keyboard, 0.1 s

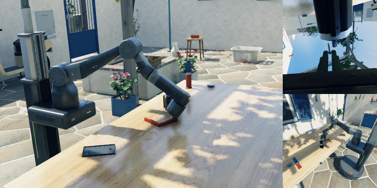R 174 552 1802, 13 -6 99, -99 -3 13, 8. Base. Camera 1441, -1 29 96, 100 5 0

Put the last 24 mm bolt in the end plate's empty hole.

> f1 x8
